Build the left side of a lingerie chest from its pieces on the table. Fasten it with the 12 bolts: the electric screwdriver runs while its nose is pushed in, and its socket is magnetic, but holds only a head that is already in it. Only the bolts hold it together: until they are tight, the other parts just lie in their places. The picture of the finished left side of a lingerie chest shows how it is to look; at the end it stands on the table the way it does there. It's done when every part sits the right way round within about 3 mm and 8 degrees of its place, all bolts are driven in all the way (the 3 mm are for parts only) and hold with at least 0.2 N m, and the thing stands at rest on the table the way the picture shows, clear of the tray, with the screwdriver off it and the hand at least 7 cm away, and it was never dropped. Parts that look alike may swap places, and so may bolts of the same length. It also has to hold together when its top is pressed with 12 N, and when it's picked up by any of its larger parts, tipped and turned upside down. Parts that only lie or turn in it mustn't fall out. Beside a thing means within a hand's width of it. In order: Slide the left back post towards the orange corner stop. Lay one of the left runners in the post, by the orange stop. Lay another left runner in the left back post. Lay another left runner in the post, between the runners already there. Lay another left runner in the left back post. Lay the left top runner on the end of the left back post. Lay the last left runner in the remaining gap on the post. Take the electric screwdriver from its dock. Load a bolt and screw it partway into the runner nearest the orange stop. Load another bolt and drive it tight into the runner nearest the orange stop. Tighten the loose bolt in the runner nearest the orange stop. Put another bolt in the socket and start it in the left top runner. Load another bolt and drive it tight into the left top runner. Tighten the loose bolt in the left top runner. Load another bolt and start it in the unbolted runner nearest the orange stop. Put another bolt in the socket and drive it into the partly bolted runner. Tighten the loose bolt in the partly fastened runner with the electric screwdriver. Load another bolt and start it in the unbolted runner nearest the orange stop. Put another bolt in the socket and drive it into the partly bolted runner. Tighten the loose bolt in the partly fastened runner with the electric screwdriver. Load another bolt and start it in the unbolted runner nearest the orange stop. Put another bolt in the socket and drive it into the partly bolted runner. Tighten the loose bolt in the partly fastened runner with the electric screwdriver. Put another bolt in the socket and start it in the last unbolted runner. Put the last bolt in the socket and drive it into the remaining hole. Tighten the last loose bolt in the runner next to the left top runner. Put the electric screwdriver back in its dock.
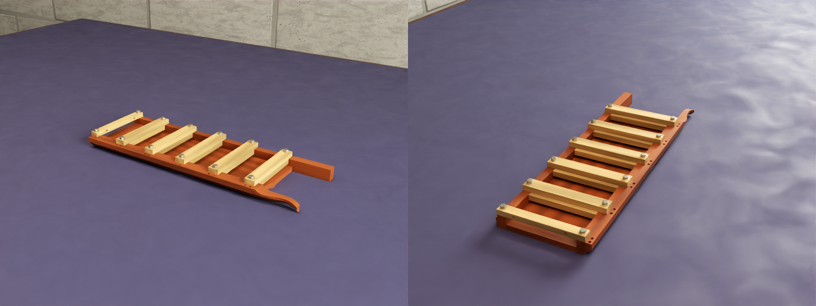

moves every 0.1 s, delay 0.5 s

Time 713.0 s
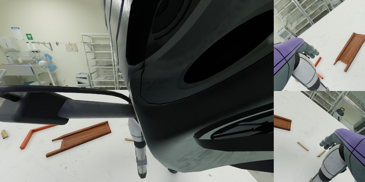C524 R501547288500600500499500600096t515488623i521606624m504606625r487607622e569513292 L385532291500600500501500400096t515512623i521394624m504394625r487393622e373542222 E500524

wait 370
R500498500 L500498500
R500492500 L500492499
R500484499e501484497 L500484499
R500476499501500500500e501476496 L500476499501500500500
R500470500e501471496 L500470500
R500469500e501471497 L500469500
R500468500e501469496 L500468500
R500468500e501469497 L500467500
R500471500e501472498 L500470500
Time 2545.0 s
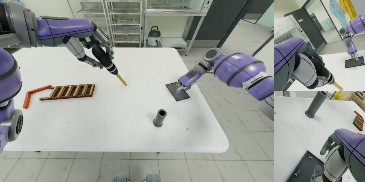C550 R567607338499600503408501460017t517525607i517569608m506544574r490540566e599550279 L476537312536590525435544438021t515475625i524438625m506439626r490457556e401564272 E500550

R499508500499492500500
R500509500 Lt502477493
R500506500500498500500
hold
hold
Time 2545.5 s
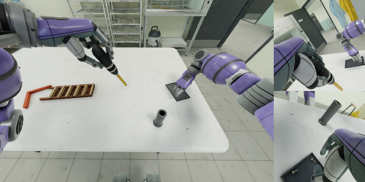C550 R565611337497600499426497433017t517525607i517569608m506544574r490540566e589552287 L476537312536590525435544438021t514475624i524438625m506439626r490457556e401564272 E500550

hold
hold
hold
hold
hold
hold
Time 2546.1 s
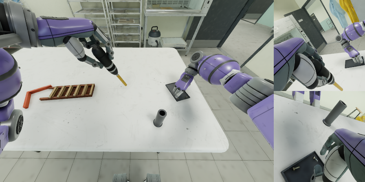C550 R565613337497600498429497430017t517525607i517569608m506544574r490540566e586552288 L476537312536590525435544438021t514475624i524438625m506439626r490457556e401564272 E500550

hold
hold
hold
hold
Lt503477493
hold
hold
hold
Li498510497
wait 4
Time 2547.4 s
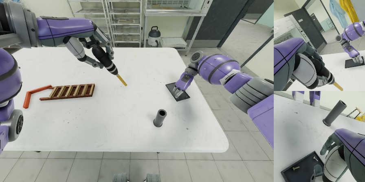C550 R565613337497600498429497430017t517525607i517569608m506544574r490540566e586552288 L476537312536590525435544438021t515475624i524438625m506439626r490457556e401565272 E500550

Lt501478494
hold
hold
Lt501478493
hold
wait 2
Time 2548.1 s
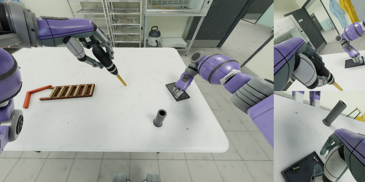C550 R565613337497600498429497430017t517525607i517569608m506544574r490540566e586552288 L476537312536590525435544438022t515475625i523437625m506439626r490457556e401565272 E500550

R500501500500501500500 L503500502
R500505499499503500500 L510500506t500478494
R500509499499505500500 L517500510
R499511499500506500500 L523499514
R499510500500505500500 L525498515
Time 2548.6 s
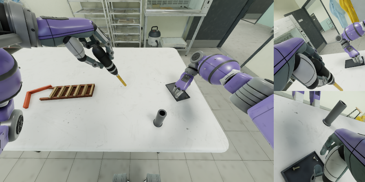C550 R565613337497600498429497430017t517525607i517569608m506544574r490540566e586552288 L476537312536590525435544438022t515475624i523437625m506439626r490457556e401565272 E500550

R500508500 L522498514
R500506500 L518499512t502477493
R500505499 L515500510500500500500
R501505499i500501500 L510499506
R501507499 L505499503
